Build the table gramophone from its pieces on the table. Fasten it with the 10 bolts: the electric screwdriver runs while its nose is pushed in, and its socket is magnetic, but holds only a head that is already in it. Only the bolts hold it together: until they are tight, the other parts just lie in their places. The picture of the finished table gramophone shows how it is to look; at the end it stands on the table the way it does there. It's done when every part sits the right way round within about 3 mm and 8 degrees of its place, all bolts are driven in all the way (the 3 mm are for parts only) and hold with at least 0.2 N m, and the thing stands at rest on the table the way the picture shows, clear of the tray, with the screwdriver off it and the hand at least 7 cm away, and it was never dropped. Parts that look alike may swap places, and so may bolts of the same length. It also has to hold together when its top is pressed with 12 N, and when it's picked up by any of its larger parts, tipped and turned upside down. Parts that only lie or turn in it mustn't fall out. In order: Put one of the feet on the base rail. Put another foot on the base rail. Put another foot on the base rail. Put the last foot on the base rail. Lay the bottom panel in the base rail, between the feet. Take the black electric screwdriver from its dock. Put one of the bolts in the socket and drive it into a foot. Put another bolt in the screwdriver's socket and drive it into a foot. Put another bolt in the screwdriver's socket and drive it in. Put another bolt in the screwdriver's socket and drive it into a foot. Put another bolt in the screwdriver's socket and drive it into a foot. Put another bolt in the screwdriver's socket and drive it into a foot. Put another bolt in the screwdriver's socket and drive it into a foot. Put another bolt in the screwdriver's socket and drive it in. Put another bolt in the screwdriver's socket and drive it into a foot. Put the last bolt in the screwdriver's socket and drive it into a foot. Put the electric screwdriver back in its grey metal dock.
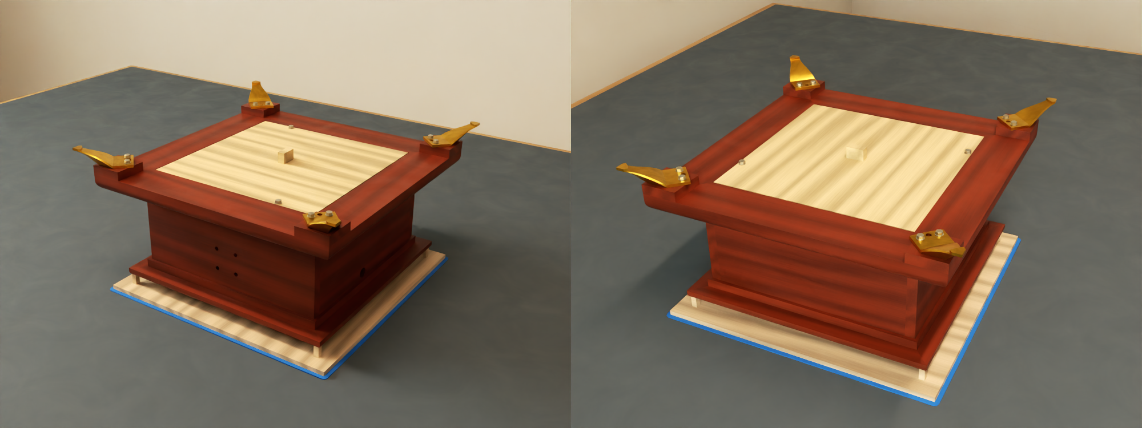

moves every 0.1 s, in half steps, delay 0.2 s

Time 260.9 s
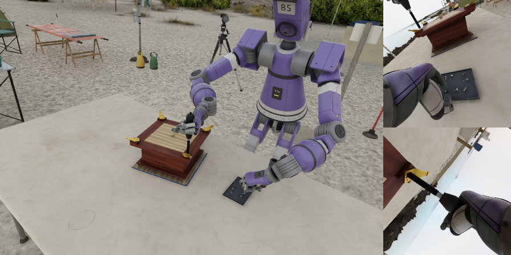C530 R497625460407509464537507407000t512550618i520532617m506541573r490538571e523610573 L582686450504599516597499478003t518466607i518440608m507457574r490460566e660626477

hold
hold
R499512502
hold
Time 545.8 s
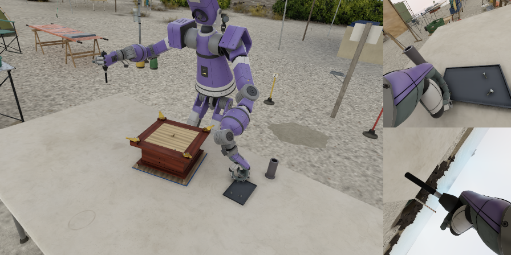C530 R370609615401510498503508400000t512551618i520532617m507541572r490539569e441610709 L572693472491598483400492506000t518461606i519448609m506457574r490460566e583616544

Lt500499499i501504498m500500499r500500498
Lm500500498r500500497e495514509
Lt500500499i500501499r500500498
Lt500503500i499496499m500500501r500500501
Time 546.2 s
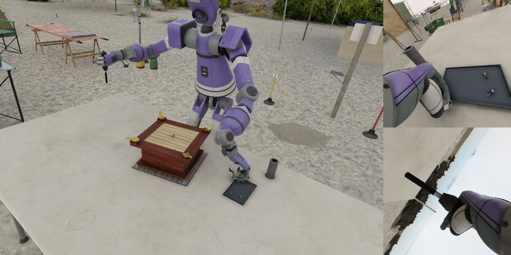C530 R370609615401510498503508400000t512551618i520532617m507541572r490539569e441610709 L572693471491598483400492506000t517460606i519449608m506457573r490460565e583616544

Lt500506501i499492500m500500502r500500502
Li499492500r500500502
Lt500506502
Lt499505502i499496501
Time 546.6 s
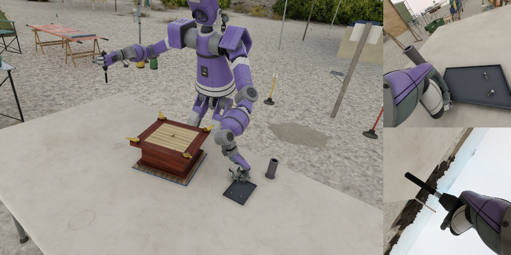C530 R370609615401510498503508400000t512551618i520532617m507541572r490539569e441610709 L573693471491598483400492506000t518462605i519444607m506457574r490460565e582618545

Lt500504501
Lt500504501i500498500
hold
hold
hold
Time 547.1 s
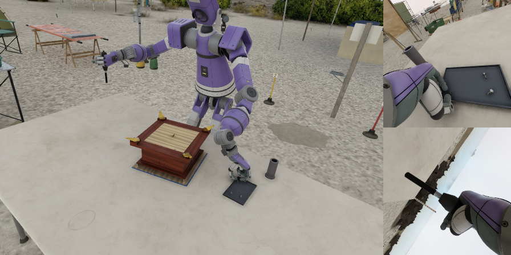C530 R370609615401510498503508400000t512551618i520532617m507541572r490539569e441610709 L572693472491598483400492506004t518468606i518440607m506457574r490460566e582618545

Lt500499500i500502500m500500499r500500499
Lt500498500m500500497r500500497
hold
Lt500498500m500500497r500500497
Lm500500497r500499498
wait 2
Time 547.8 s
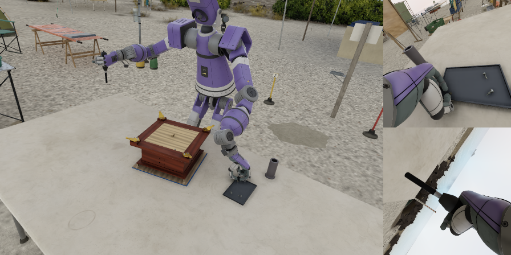C530 R370609615401510498503508400000t512551618i520532617m507541572r490539569e441610709 L572693472491598483400492506002t518466606i519442607m507457571r490460563e582618545

Lm500500501
Li500499500r500500501
Lm500500502
Lr500501502
Lt500501501m500500502
hold
Lr500500501
hold
Lm500500501
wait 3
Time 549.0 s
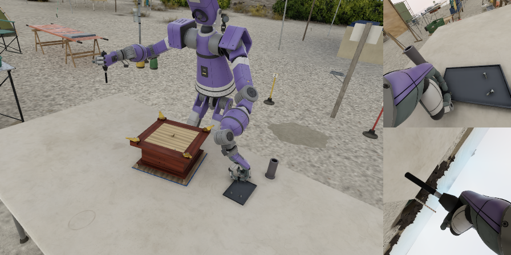C530 R370609615401510498503508400000t512551618i520532617m507541572r490539569e441610709 L572693472491598483400492506001t518465606i519441607m507457572r490460564e582618545

hold
hold
Lr500500501
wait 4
L500494500
L500484500
L496476507i499499501m500500502r500500501
L487476523
L483482525
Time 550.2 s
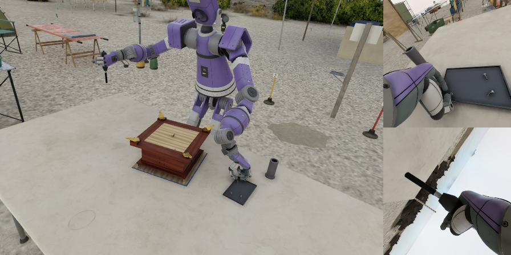C530 R370609615401510498503508400000t512551618i520532617m507541572r490539569e441610709 L572691472491598483400492506002t518466606i519441607m507457573r490460565e584618545

L486488520
L493494512
hold
hold
